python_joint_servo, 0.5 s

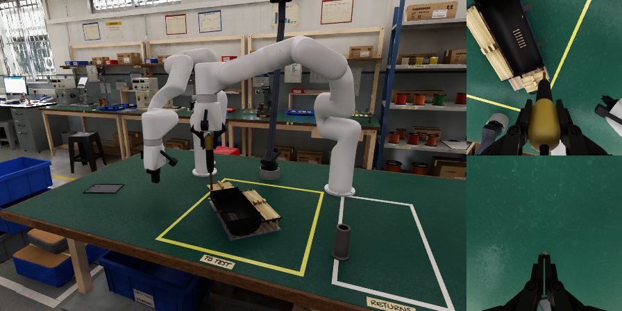R joints -6 -16 -11 163 -10 33 -101, 348 -415 72, 0 -4 -100, 100 6 -1, 2. L joints 29 19 33 91 -11 73 -96, 366 -136 257, 0 1 -100, 34 -94 0, 35. Camera 1280 342 530, -88 -37 -30, -38 92 -2
right.servo_j([-0.098, -0.277, -0.192, 2.841, -0.173, 0.569, -1.764])
right.gripper.move(0.002)
left.servo_j([0.506, 0.329, 0.579, 1.593, -0.192, 1.279, -1.675])
left.gripper.move(0.035)

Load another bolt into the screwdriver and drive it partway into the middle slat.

right.servo_j([0.120, -0.215, -0.467, 2.741, 0.310, 0.874, -2.442])
right.gripper.move(0.000)
left.servo_j([0.504, 0.330, 0.579, 1.605, -0.193, 1.265, -1.680])
left.gripper.move(0.000)
